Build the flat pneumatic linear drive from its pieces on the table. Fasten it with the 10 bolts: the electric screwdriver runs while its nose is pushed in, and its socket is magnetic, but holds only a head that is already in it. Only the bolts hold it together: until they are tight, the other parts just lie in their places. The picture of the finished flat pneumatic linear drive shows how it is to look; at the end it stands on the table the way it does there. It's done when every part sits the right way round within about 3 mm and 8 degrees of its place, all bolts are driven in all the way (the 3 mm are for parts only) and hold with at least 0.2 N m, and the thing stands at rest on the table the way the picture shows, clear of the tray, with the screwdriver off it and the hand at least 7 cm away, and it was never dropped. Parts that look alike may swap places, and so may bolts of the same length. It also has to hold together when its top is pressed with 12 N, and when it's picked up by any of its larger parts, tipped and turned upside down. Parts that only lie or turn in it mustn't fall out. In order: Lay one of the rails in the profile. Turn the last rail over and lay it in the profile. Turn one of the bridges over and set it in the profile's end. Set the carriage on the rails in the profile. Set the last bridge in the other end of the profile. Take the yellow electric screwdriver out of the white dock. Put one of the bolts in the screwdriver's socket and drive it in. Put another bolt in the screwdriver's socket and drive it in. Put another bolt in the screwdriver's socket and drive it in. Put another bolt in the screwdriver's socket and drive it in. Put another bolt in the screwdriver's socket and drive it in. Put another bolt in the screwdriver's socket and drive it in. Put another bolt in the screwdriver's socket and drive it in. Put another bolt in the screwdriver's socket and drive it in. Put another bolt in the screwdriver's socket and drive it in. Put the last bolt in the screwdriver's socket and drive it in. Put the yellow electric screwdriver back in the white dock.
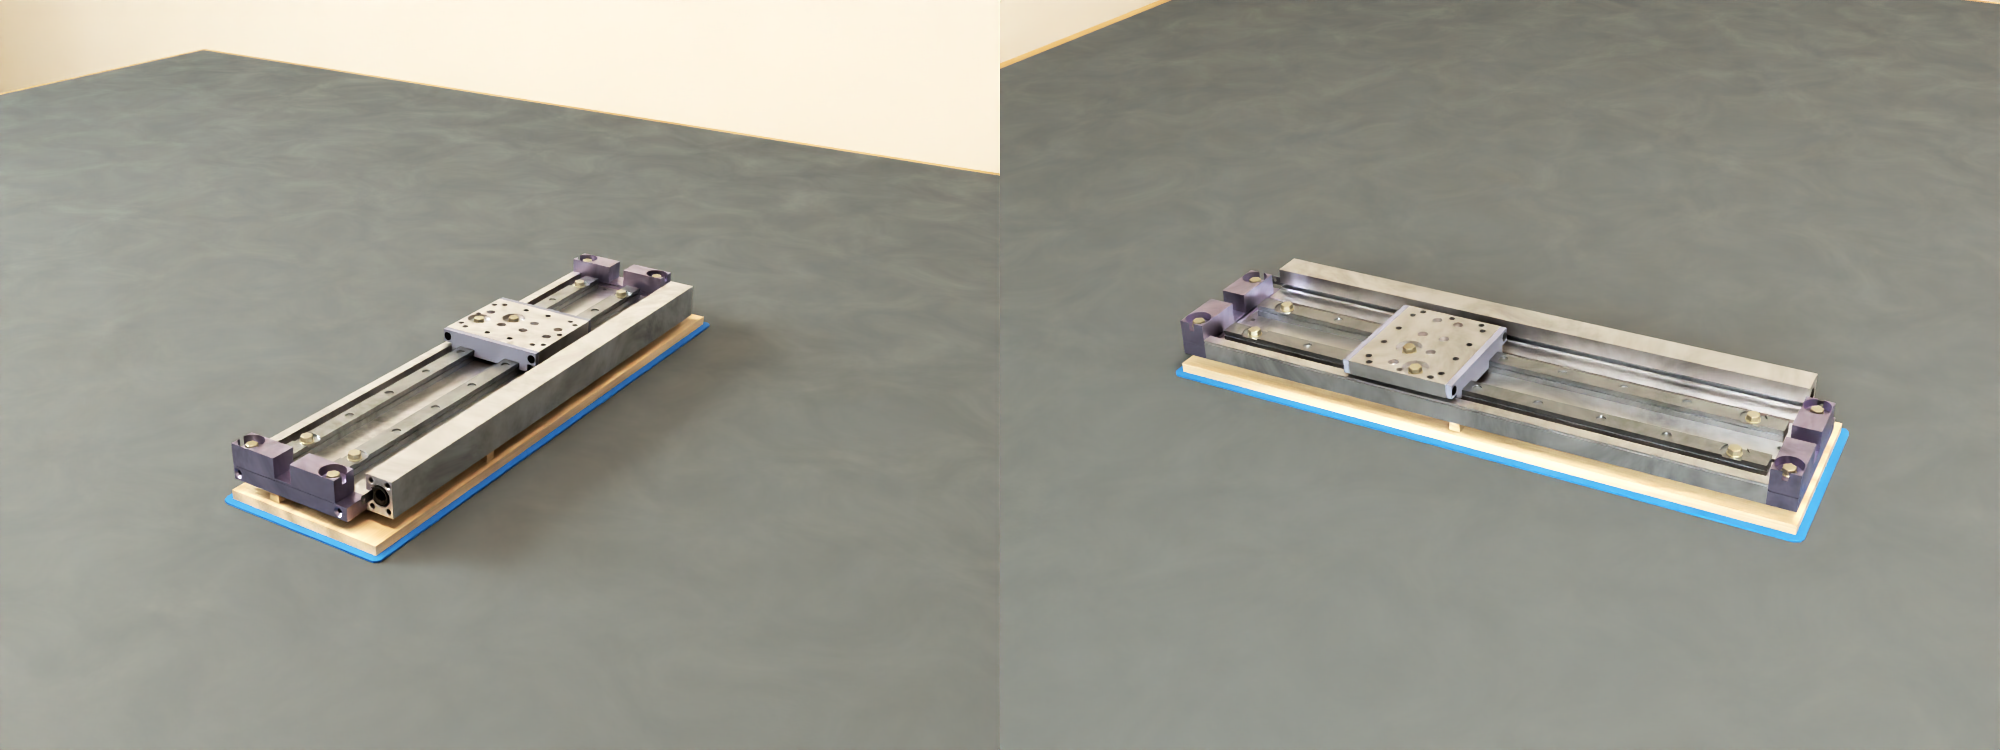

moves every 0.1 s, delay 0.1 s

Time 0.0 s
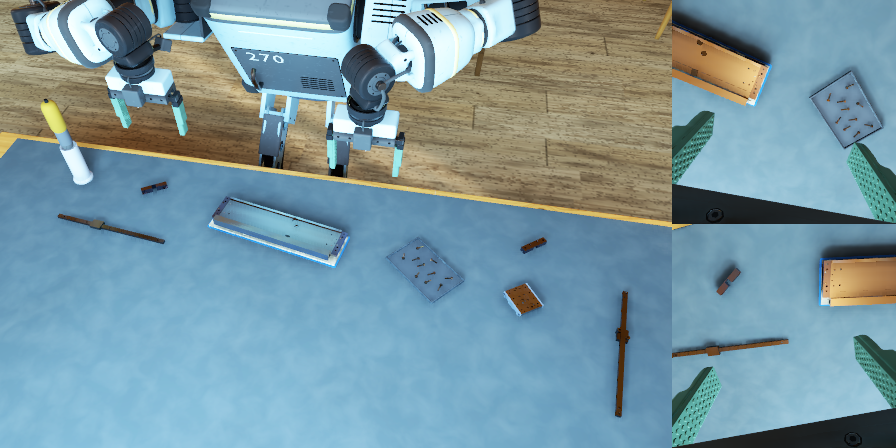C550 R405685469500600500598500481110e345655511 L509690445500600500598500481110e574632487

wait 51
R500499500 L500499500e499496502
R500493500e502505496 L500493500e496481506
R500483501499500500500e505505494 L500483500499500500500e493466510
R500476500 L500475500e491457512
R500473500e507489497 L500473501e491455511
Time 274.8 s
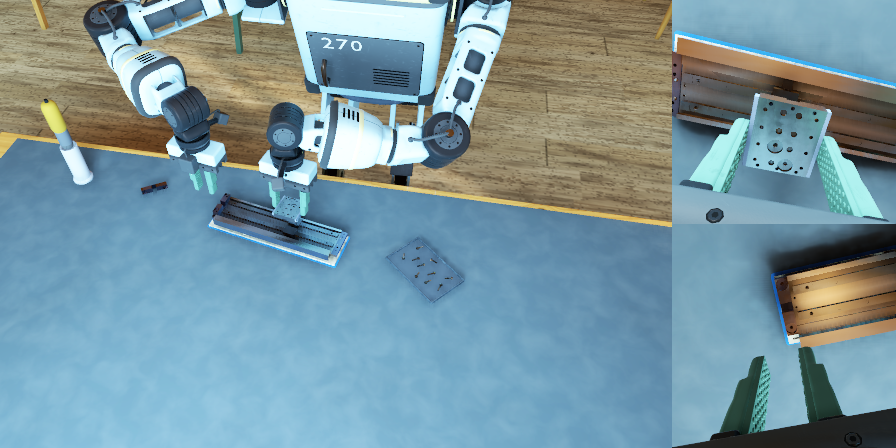C550 R423726466500600499594499465025e375665526 L470731456497600493407500537056e548689464

hold
hold
hold
hold
hold
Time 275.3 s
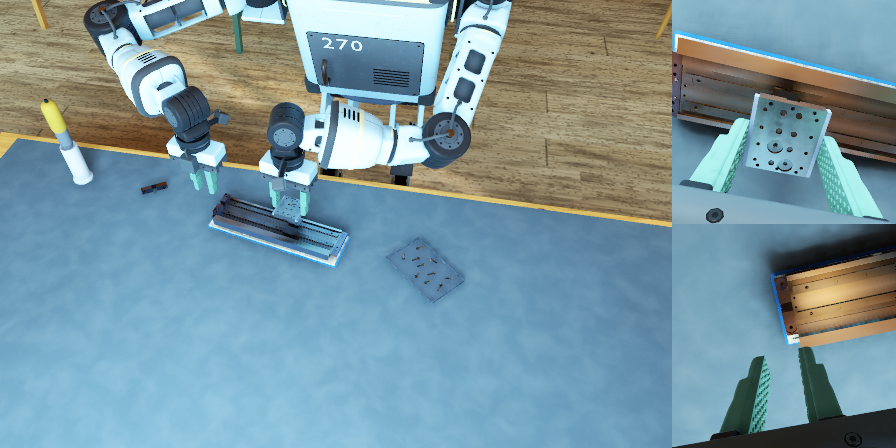C550 R423726466500600499594500465025e375665526 L470731456497600493407500537056e548689464

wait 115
L500502499
L501505499
L501509500
L500512500
L501515499
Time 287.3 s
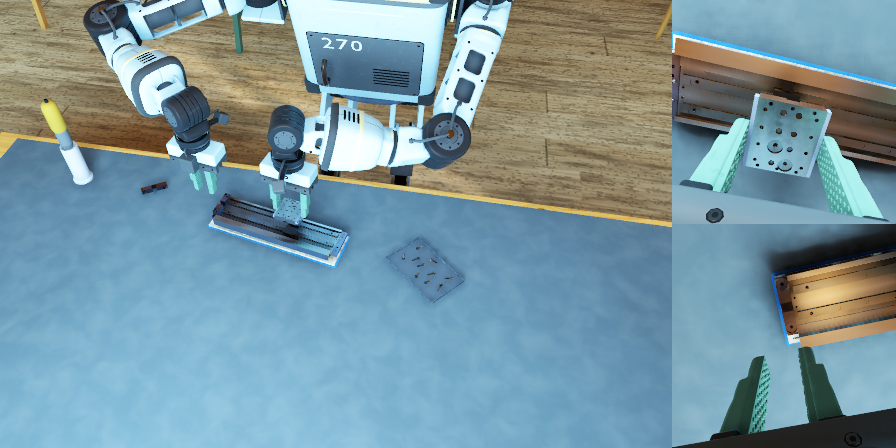C550 R423726466500600499594500465025e375665526 L470734456497600493407500537056e548690464

L502516499499500501500
L502514499
L501511499
L500507500
L499504500
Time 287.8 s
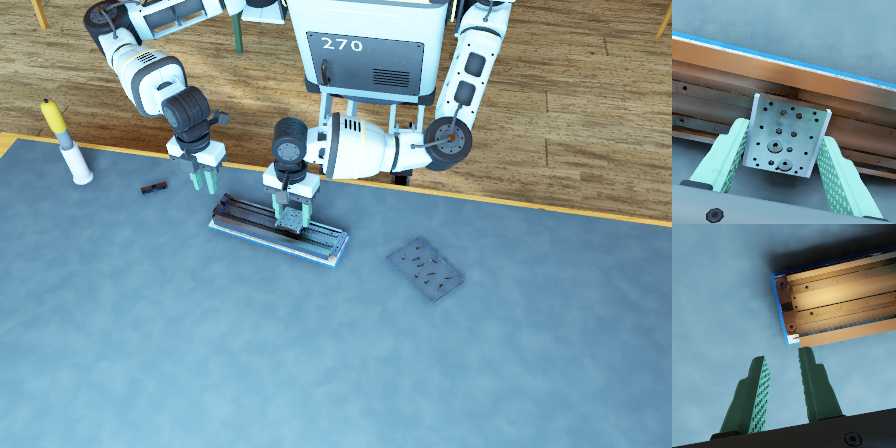C550 R423726466500600499594500465025e375665526 L471741455496600492407500537056e549693465

hold
hold
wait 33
L500501500
hold
L500502499
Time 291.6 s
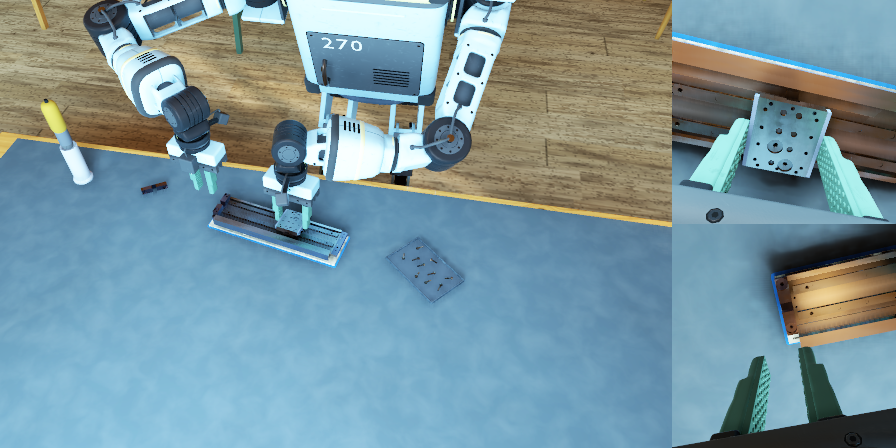C550 R423726466500600499594500465025e375665526 L470742455496600492407500537056e549693465

L499502499
L500502499
hold
L501501500
L500501500
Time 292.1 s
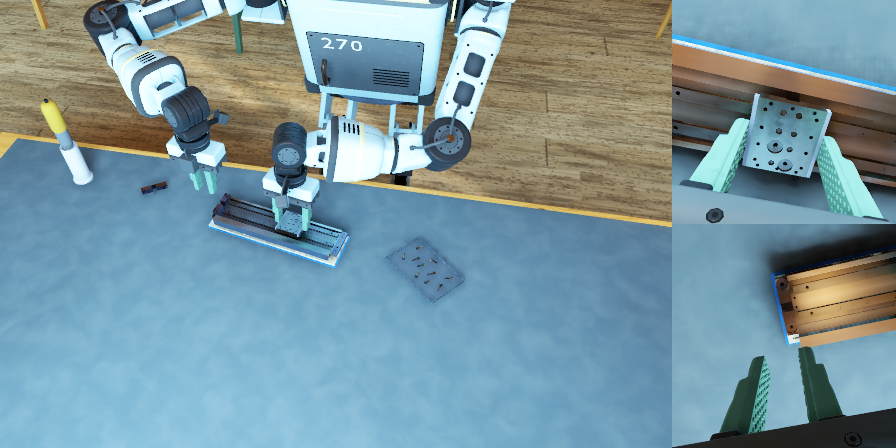C550 R423726466500600499594500465025e375665526 L470743455496600492407500537056e549694466

L501502500
L501501501
hold
L499501502501500500500
L499501502502500499500
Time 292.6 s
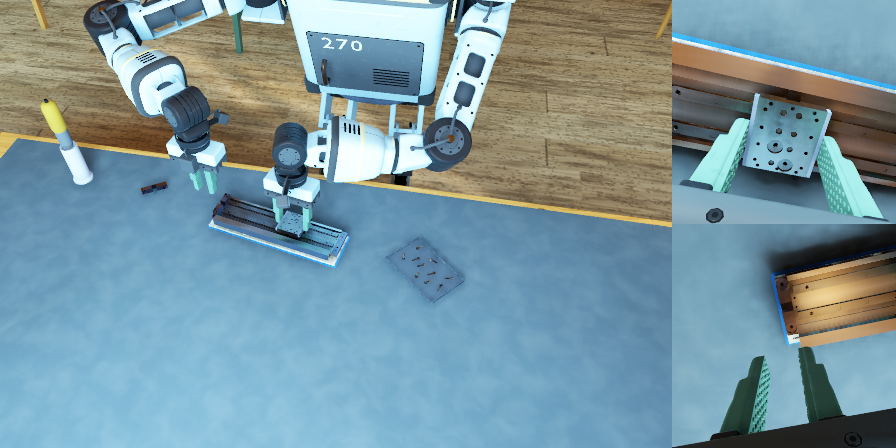C550 R423726466500600499594500465025e375665526 L471743455496600492407500537056e550694466

L500500501502500499500
L500500501503500499500
L499500501505500498500
L499500501505501498500
L499500501504501499500
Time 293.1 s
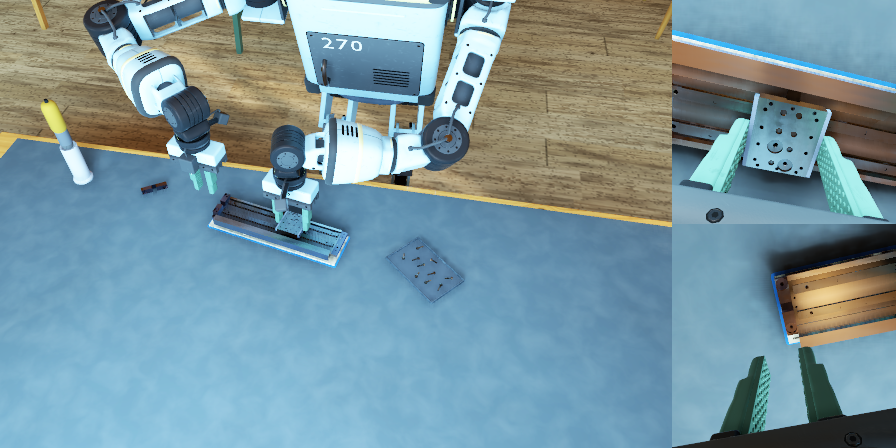C550 R423726466500600499594500465025e375665526 L471743455499600498407500537056e547693466

L500499500
L500499500500500500500
L500500501
L501500501
hold
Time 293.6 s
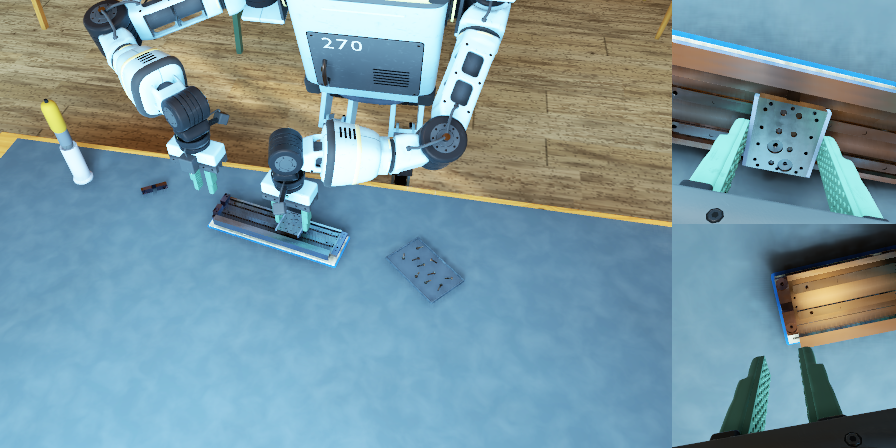C550 R423726466500600499594500465025e375665526 L471743455500600500407500537056e547693466

L500501501
hold
L500501500
hold
L501501500
hold
L502501500
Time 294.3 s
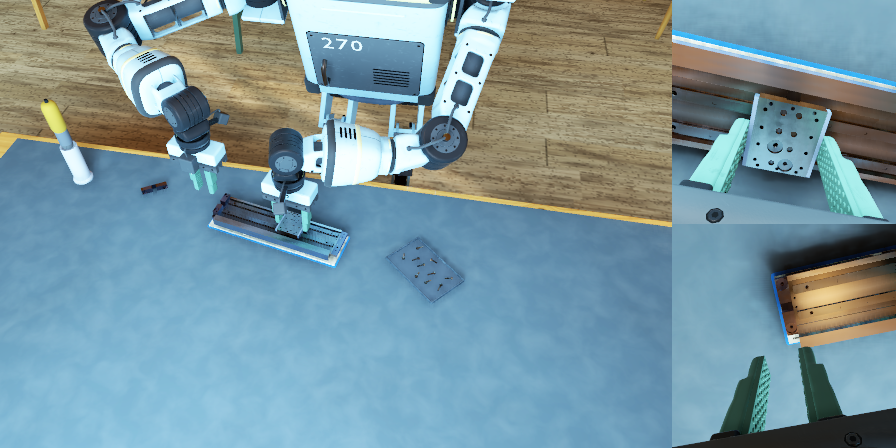C550 R423726466500600499594500465025e375665526 L471743455499600500407499537056e547693466

L502501501
L501501502
hold
L500501502
L500501501
hold
L500502500
L501502500
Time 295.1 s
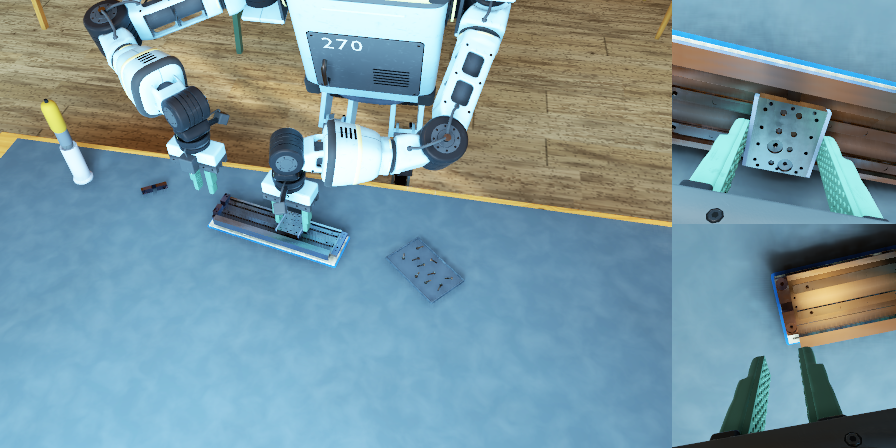C550 R423726466500600499594500465025e375665526 L471743455499600500407499537056e547693466

hold
L501503500
L501504500
hold
hold
hold
